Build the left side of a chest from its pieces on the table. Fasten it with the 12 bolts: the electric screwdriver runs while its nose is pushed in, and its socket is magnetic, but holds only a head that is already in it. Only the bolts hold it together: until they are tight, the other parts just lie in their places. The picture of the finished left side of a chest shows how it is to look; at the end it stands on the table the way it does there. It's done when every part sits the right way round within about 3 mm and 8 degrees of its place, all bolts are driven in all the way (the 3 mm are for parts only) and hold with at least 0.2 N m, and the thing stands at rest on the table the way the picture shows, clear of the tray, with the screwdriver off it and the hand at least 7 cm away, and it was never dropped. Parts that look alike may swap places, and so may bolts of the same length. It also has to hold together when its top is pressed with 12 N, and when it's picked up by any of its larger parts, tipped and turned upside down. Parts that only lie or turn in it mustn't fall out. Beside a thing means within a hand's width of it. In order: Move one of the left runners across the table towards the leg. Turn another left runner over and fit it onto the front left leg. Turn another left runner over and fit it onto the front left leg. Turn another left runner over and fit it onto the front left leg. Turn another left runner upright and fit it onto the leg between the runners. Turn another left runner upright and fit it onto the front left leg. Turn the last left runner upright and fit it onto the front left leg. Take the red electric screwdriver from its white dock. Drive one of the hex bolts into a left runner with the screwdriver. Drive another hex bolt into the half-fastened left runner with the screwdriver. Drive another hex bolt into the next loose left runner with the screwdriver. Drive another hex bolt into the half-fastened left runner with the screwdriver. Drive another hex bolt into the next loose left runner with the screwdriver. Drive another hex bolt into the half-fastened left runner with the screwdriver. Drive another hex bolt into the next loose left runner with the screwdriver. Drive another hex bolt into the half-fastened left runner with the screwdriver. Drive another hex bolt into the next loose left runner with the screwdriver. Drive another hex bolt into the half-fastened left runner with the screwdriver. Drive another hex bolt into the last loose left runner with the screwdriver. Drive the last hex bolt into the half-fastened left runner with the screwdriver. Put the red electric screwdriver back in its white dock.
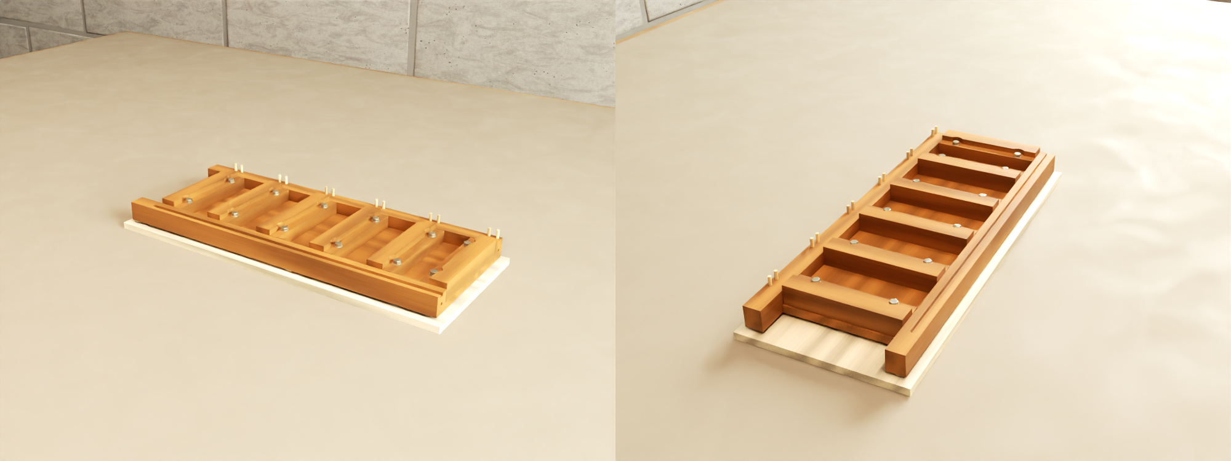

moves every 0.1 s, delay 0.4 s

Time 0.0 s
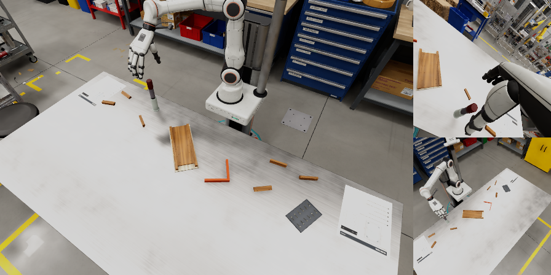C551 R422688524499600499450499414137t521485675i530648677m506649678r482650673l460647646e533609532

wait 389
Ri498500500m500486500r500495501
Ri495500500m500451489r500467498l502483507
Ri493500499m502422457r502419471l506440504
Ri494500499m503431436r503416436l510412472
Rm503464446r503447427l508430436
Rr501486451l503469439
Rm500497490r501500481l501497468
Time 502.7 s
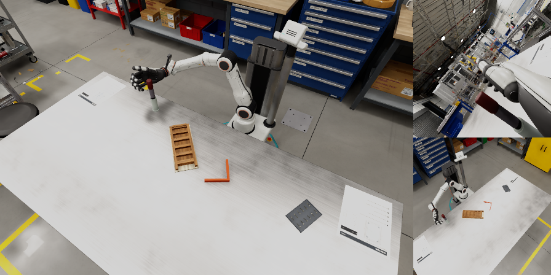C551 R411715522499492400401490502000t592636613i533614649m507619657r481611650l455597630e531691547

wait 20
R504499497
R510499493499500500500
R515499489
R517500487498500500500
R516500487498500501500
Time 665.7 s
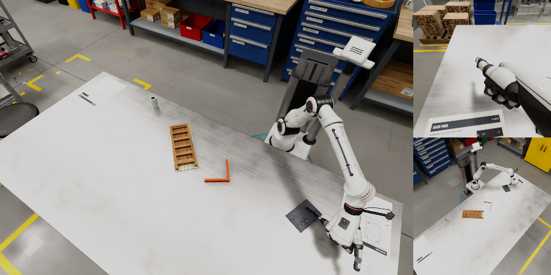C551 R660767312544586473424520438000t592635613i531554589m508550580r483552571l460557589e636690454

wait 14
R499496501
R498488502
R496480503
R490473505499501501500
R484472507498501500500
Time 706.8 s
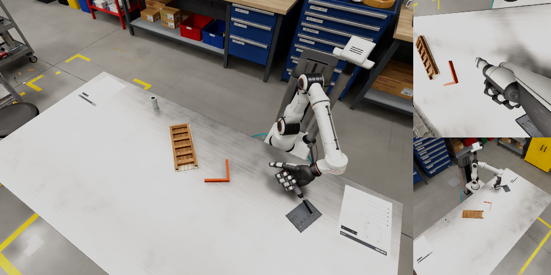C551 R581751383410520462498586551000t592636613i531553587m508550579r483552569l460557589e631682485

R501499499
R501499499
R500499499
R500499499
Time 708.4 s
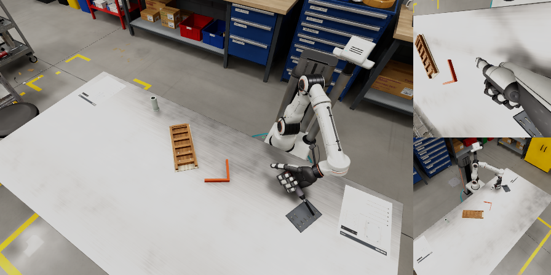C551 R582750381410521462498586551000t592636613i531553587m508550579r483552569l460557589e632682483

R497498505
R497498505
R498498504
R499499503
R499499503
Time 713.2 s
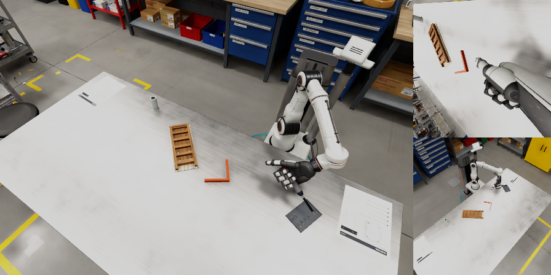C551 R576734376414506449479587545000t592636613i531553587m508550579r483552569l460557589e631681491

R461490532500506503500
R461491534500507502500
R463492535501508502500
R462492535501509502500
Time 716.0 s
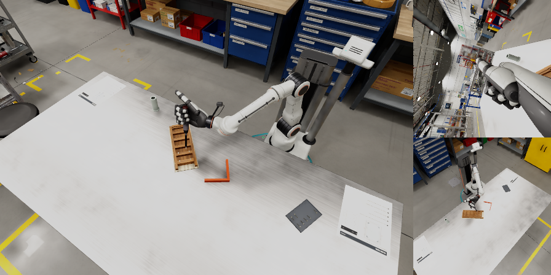C551 R453694446408476470464524590000t592636613i531553587m508550579r483552569l460557589e614683484

R493508481513494499500
R493513484511495498500
R494515490508497497500
R496512496504498497500
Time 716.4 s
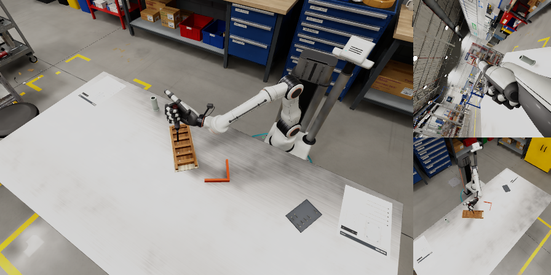C551 R444694441410483460458506591000t592636613i531553587m508550579r483552569l460557589e607685481

R499509498502499498500
R500507500
R501503500501500499500
hold
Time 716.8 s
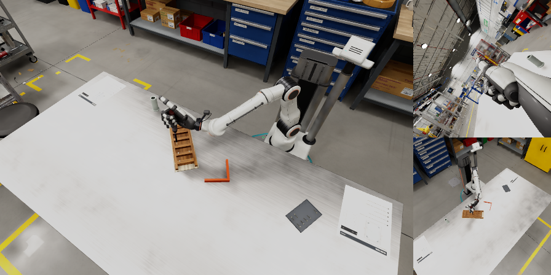C551 R441700434412491453453494588000t592636613i531553587m508550579r483552569l460557589e603687480

hold
R501498501
hold
hold
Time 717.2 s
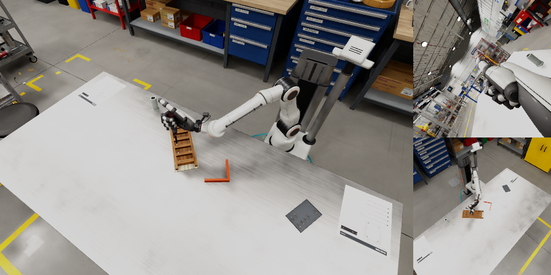C551 R440704434413492452452494588000t592636613i531553587m508550579r483552569l460557589e602687480

hold
hold
hold
hold
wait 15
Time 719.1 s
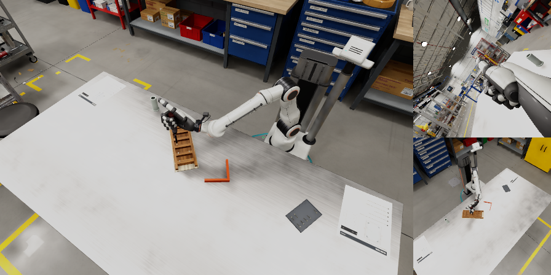C551 R440703434413493452452494588000t592636613i531553587m508550579r483552569l460557589e602687480

hold
R501500501
R501503501
R501504501
R501502501
R501500501
R501500500
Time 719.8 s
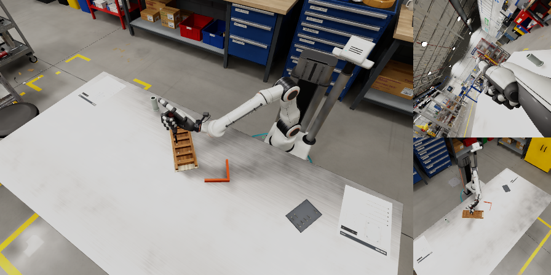C551 R440704434413492452452494588000t592636613i531553587m508550579r483552569l460557589e602687480

R501501500
hold
R501500500
R501500500
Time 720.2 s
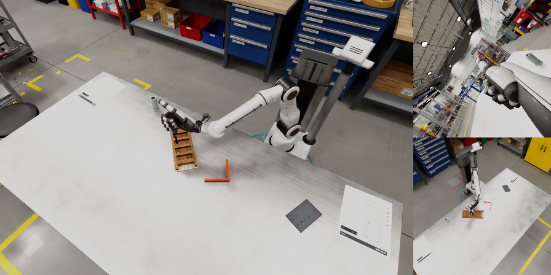C551 R440705434413493452452494588000t592636613i531553587m508550579r483552569l460557589e602687480

R501501501
R501502501
R501503501
R502503500
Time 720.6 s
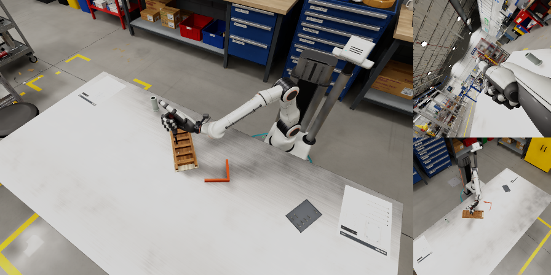C551 R440706434413493452452494588000t592636613i531553587m508550579r483552569l460557589e601687479

hold
R501500500
hold
hold
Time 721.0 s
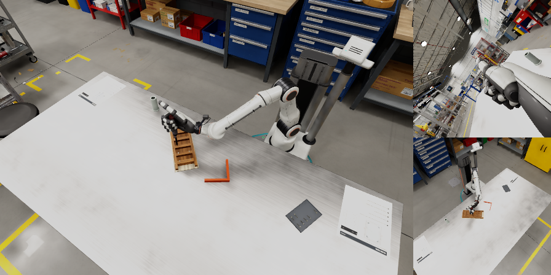C551 R440708434413492452452494588000t592636613i531553587m508550579r483552569l460557589e601687479

R501499501
hold
hold
hold
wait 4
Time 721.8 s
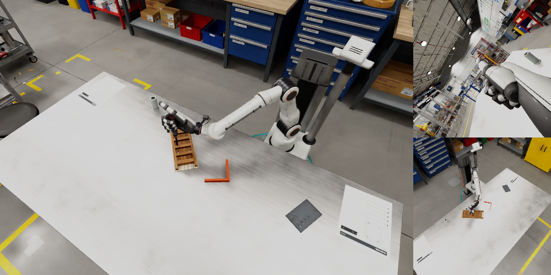C551 R440708434413493452452494588000t592636613i531553587m508550578r483552569l460557589e601687479

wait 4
R501500501
R501502500
R500503500
R500504500
R500504500
R500504500
R500504500
hold
hold
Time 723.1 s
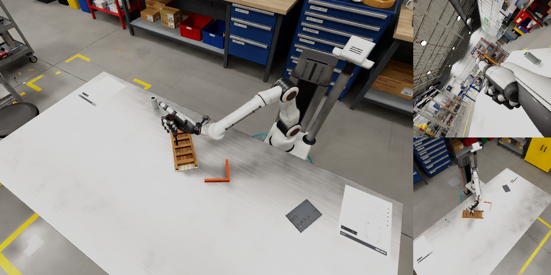C551 R440709434413493452452494588000t592636613i531553587m508550578r483552569l460557589e601688479

hold
hold
R501503500
hold
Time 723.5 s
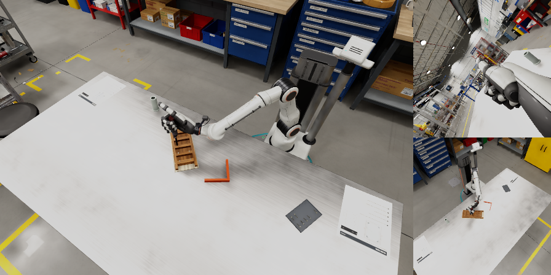C551 R440710434413494452452494588000t592636613i531553587m508550578r483552569l460557589e600688479

hold
hold
R501503501
hold
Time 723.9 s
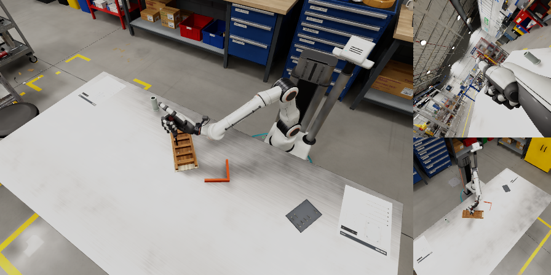C551 R440710434413494452452494588000t592636613i531553587m508550578r483552569l460557589e600688479

hold
R501504500
hold
hold
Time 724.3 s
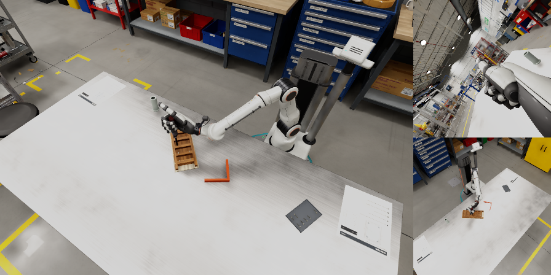C551 R440710434413494452452494588000t592636613i531553587m508550578r483552569l460557589e600688479

hold
hold
hold
R500504501
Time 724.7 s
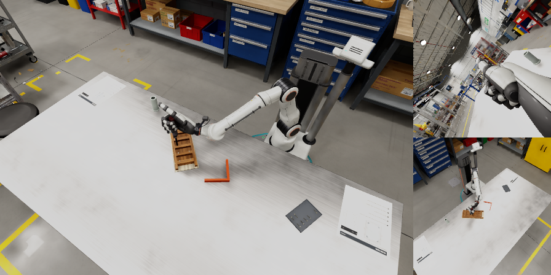C551 R440710434413494452452493588000t592636613i531553587m508550578r483552569l460557589e600688479

hold
hold
hold
hold
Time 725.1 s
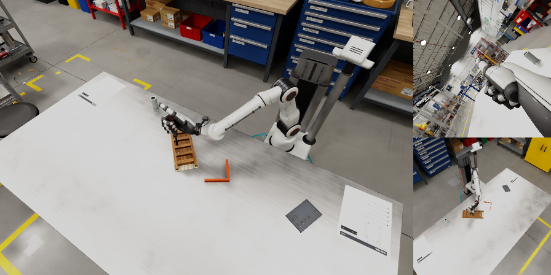C551 R440710434413494452452493588000t592636613i531553587m508550578r483552569l460557589e600688479

hold
hold
R501503500
hold
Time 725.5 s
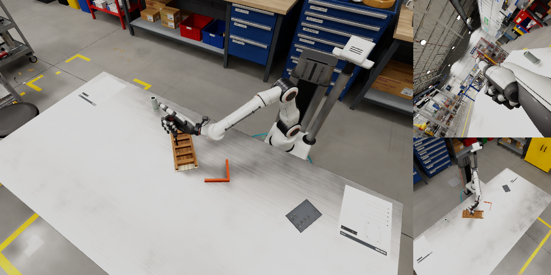C551 R440710434413494452452494588000t592636613i531553587m508550578r483552569l460557589e600688479

hold
R501504501
hold
hold
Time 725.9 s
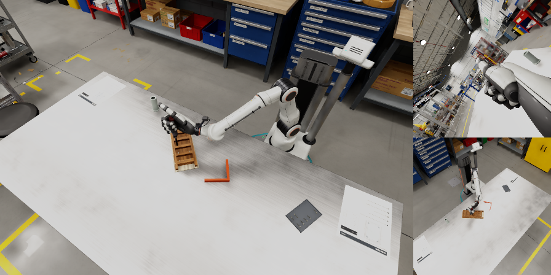C551 R440711434413494452452494588000t592636613i531553587m508550578r483552569l460557589e600688479

hold
hold
hold
hold
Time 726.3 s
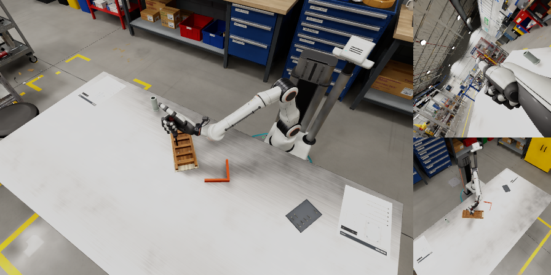C551 R440711434413494452452494588000t592636613i531553587m508550578r483552569l460557589e600688479

R501504500
hold
hold
hold
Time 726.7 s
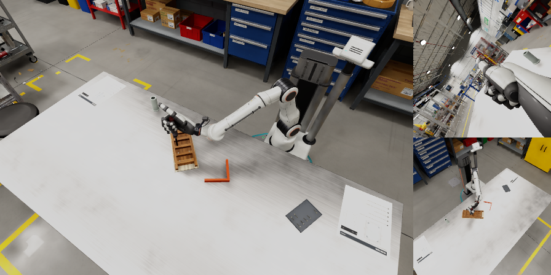C551 R440711434413494452452494588000t592636613i531553587m508550578r483552569l460557589e600688479

hold
hold
Rl500501498
hold
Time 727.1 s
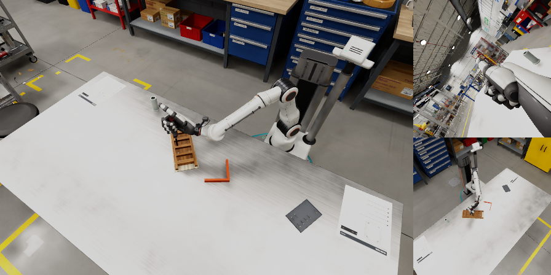C551 R440711434413494452452493588000t592636613i531553587m508550578r483552569l460557589e600688479

hold
hold
hold
hold
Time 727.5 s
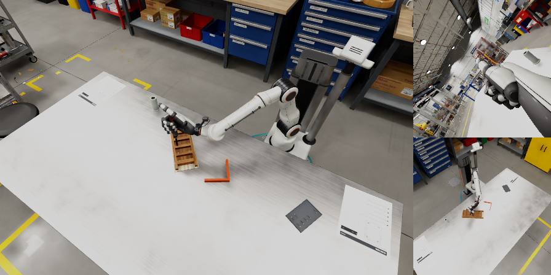C551 R440711434413494452452494587000t592636613i531553587m508550578r483552569l460556589e600688479

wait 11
R501500504498500500500
R501496508497500500500
R500495516493500499500
R498498525488500498500
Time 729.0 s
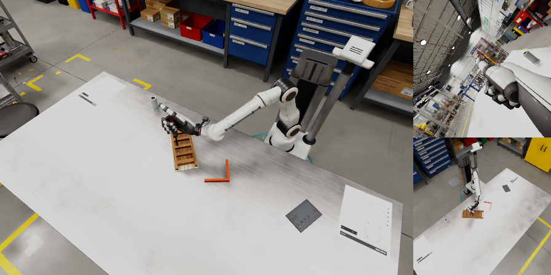C551 R440711434413494452452493588000t592636613i531553587m508550578r483552569l460556588e600688479

R496499530485500496500
R495501531484499496500
R494503530484498496500
R494505528485498496500
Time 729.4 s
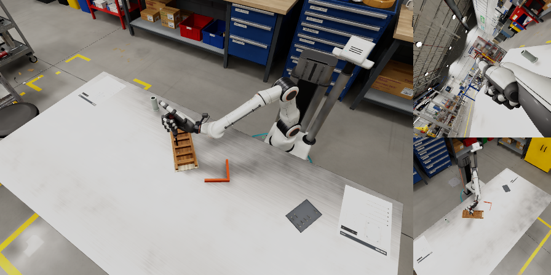C551 R440709439412491453452502588000t592636613i531553587m508550578r483552569l460556588e601687480

R495505525487499497500
R497505520489499497500
R499503513493499498500
R500500507497500499500
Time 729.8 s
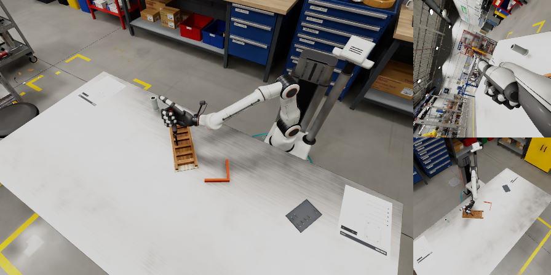C551 R437710452413483454451525583000t592636613i531553587m508550578r483552569l460556588e603686484

R501497504
R501494503500500500500
R501490504
R500487506
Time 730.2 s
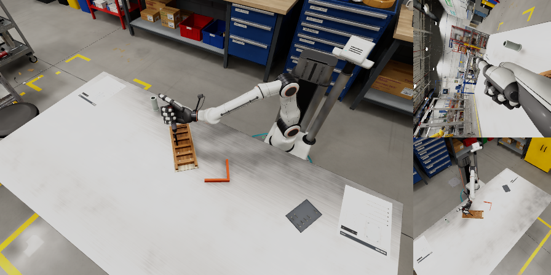C551 R435711460413479455451539578000t592636613i531553587m508550578r483552569l460556588e603686486

R500487507
R500488506
R500491504
hold
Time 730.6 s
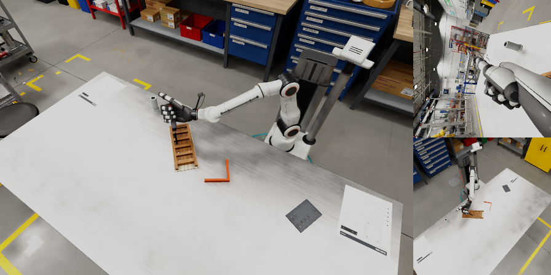C551 R435709461413478455450539578000t592636613i531553587m508550578r483552569l460556588e603686486

hold
hold
hold
hold
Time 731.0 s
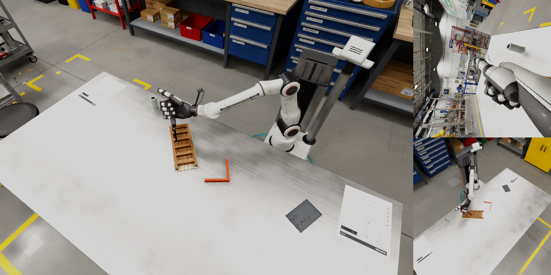C551 R434705463413478455450539578000t592636613i531553587m508550578r483552569l460556588e605685487

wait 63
R502494501498500500500
R502490503495501501500
R503489505491502501500
R503491507487502500500
R503493508484502500500
R504496509482503500500
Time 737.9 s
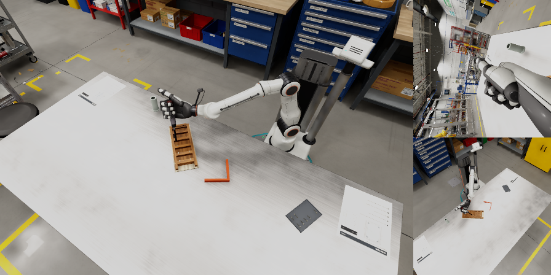C551 R435704463413476456450540577000t592636613i531553587m508550578r483552569l460556588e605685487

R504498509482503500500
R504498510482503501500
R503500510482503500500
R503501510482503500500
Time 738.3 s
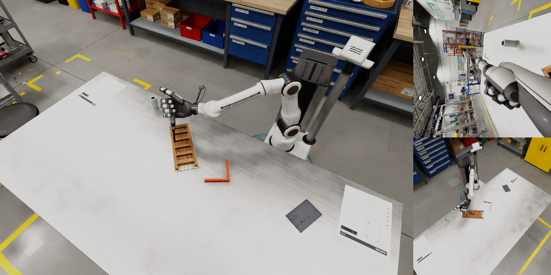C551 R436700467413466465452555568000t592636613i531553587m508550578r483552569l460556588e606685487

R504501510482504500500
R505502509482504500500
R505503508482503500500
R506504508482503500500
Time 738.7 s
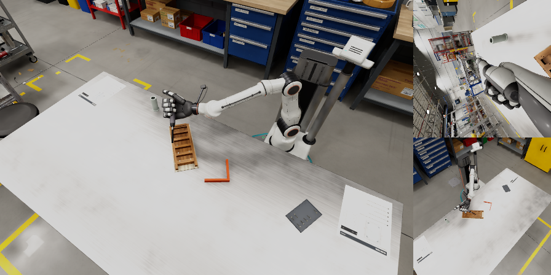C551 R437700473412457480453571553000t592636613i531553587m508550578r483552569l460556588e607685487

R509505504482503500500
R513506498482502500500
R520507485483499499500
R528507470486496498500
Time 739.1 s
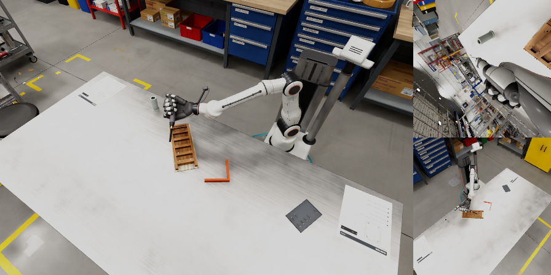C551 R439701478412452498454582534000t592636613i531553587m508550578r483552569l460556588e607685487

R532505462488495498500
R532505460489494498500
R533504460489493498500
R533504460490493498500
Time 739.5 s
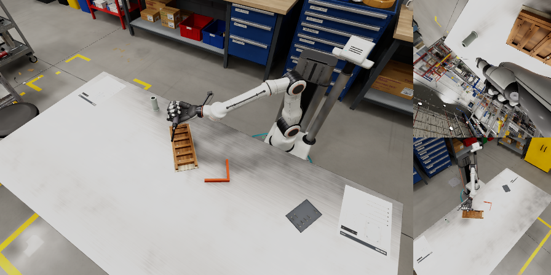C551 R446705474412453510454588512000t592636613i531553587m508550578r483552569l460556588e611684487

R533504460490493498500
R533504459490492498500
R532503457490492497500
R530504457490493497500
